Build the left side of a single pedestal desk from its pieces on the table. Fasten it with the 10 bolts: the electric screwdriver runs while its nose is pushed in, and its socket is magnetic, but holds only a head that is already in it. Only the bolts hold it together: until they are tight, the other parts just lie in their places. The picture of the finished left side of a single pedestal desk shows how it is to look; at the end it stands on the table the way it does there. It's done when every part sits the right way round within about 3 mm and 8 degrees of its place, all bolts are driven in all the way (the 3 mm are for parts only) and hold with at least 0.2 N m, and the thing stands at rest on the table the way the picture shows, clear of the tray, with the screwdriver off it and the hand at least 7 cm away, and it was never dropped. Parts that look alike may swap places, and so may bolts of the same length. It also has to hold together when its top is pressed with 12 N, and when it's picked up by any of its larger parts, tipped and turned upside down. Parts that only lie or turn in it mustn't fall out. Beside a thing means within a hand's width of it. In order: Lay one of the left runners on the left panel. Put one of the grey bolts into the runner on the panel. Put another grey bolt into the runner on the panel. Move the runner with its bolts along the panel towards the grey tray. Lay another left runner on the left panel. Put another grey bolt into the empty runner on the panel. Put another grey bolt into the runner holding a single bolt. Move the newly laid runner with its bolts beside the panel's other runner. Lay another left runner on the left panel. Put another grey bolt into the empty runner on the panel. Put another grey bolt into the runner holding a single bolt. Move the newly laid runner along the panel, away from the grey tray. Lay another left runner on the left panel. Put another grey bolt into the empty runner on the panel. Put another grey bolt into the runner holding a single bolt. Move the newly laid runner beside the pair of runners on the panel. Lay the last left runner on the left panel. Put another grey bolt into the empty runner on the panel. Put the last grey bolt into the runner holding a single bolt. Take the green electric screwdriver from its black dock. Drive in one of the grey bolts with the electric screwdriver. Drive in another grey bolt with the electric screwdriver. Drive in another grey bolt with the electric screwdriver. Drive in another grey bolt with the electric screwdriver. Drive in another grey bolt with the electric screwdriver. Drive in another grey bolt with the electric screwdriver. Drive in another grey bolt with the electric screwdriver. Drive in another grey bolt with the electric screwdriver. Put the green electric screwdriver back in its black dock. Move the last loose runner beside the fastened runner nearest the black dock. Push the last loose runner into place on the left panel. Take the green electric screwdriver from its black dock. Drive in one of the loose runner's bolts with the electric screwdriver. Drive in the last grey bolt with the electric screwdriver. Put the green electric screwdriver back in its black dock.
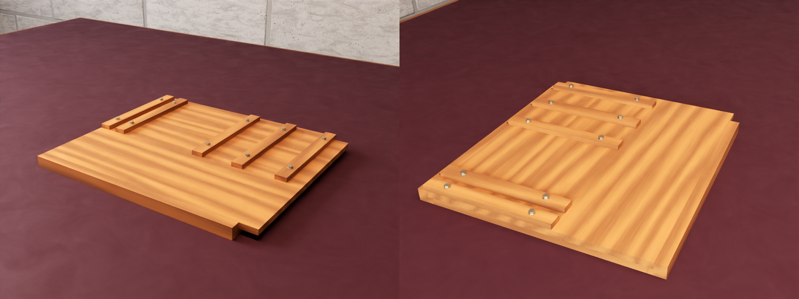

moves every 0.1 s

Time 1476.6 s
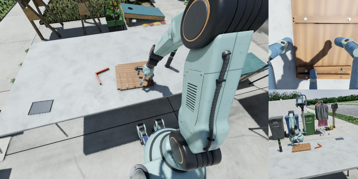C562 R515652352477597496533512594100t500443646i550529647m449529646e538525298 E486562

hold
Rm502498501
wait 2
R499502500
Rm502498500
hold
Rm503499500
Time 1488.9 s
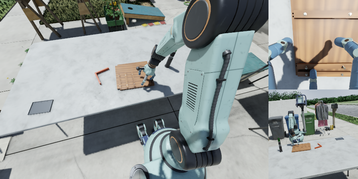C562 R517652352476597496533512594100t500443646i550529647m449530647e539525299 E486562

hold
hold
hold
hold
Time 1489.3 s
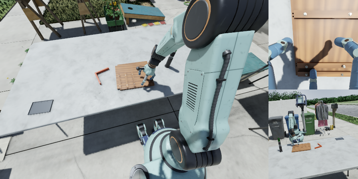C562 R517652352476597496533512594100t500443646i550529647m449530647e539525299 E486562

hold
hold
hold
hold
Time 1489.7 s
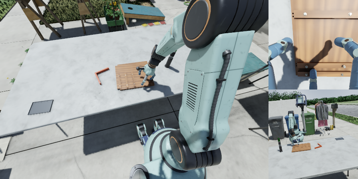C562 R517652352476597496533512594100t500443646i550529647m449530647e539525299 E486562

hold
hold
hold
hold
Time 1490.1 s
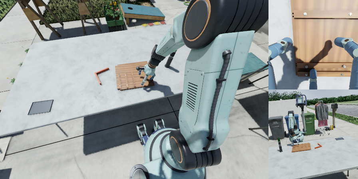C562 R517652352476597496533512594100t500443646i550529647m449530647e539525299 E486562

hold
hold
hold
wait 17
R499500500
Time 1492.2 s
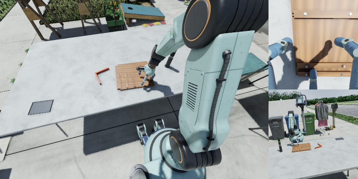C562 R517652352476597496533512594100t500443646i550529647m449530647e539525299 E486562

hold
R499500500
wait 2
R499500499
hold
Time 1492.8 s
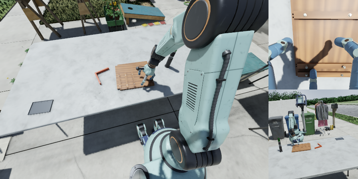C562 R517652352476597496533512594100t500443646i550529647m449530647e539525299 E486562

hold
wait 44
R501499500
R501496500
R501491500
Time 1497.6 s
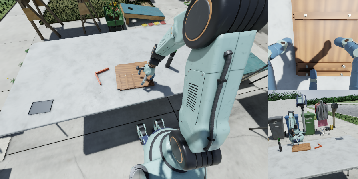C562 R517651352476597496533512594100t500442646i550529647m449530647e539525298 E486562

R502486502500500499500
R505483506500500498500
R512485514501498496500
R521492526502496492500
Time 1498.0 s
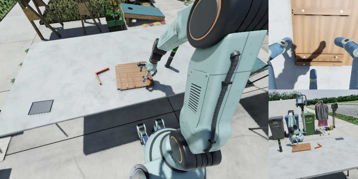C562 R521644357481598497532509594100t500442646i550529647m449529647e540523296 E486562

R528498534502496490500
R532501538502495489500
R530503534503495489500
R522503526502496491500
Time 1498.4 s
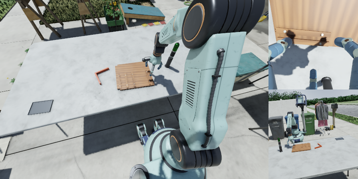C562 R535645372496600499526502597100t500442646i550529647m449529647e541529303 E486562

R513501516501498494500
R505500507
R501500502501500499500
hold
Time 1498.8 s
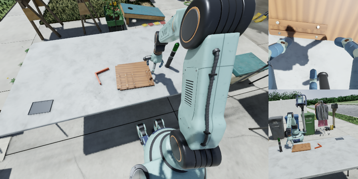C562 R537645375500600500525500597100t500442646i550529647m449529647e541531305 E486562

hold
hold
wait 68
R500494500500499500500
R501487500500498500500
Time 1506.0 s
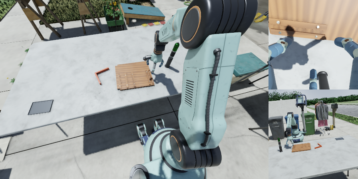C562 R537643375500600500524500597100t500442646i550529647m449529647e541530305 E486562

R502477501500496500500
R503467501500493500500
R504458502500490500500
R505453504500488500500
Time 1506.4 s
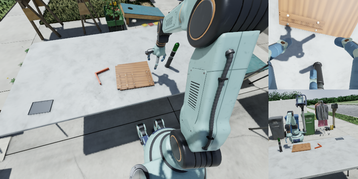C562 R538627376500600500511500599100t500442646i550529647m449529647e542525299 E486562

R506450504500487500500
R506450503500486500500
R507449504500486500500
R509452505499487500500
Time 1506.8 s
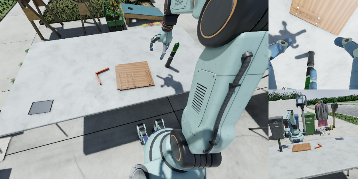C562 R541605378500600501491499600100t500442646i550529647m449529647e544521293 E486562

R514459508499489500500
R520467512500490500500t500496500i503502500m497501500
R528478516500493500500
R536488520t500494500i505503500m495503500
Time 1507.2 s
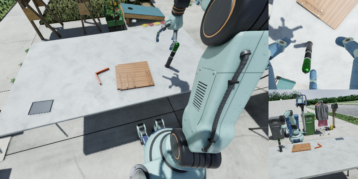C562 R552592384500600500478500598106t500439646i553530647m447530647e547522296 E486562

R542495524500499499500
R543499525t500496500i504502500m497502500
R539501523t500496500i504502500m496502500
R533502519i503502500m497502500
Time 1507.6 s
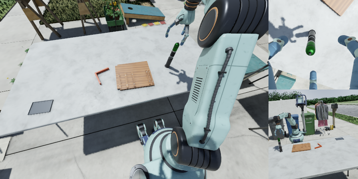C562 R570591394500600500477500597117t500433647i557533647m442533647e554532307 E486562

R524501514t500498500
R514501508
R506501504
hold
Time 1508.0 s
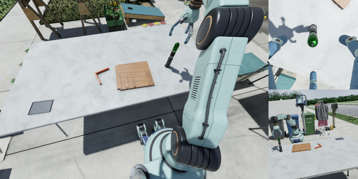C562 R575591397500600500477500597119t500432647i558534647m441534647e558538312 E486562

hold
R500500500
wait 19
R500501500t500504500i498499500m502499500
R500505500t500512501i488493501m512493501
R500511500t500519501i478487501m523487501
